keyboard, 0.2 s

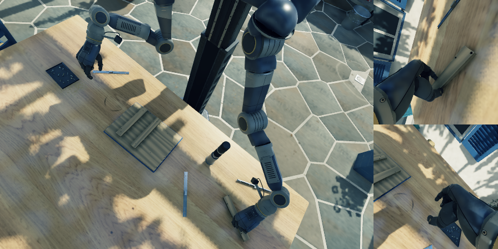R -292 743 579, -1 100 -3, -46 -3 -89, 30, tips 15 16 124, 15 78 125, 6 44 74, -10 40 66, -21 39 60. L 383 890 -39, 10 93 -36, 94 3 33, 14, tips 16 -25 124, 16 -62 125, 6 -45 62, -11 -43 56, -22 -42 51. Base. Camera 907, 15 89 42, 99 -17 0

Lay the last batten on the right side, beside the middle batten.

R> d5 r24 s14 k6 q7 j1 L> a2 r21 w2 e1 x14
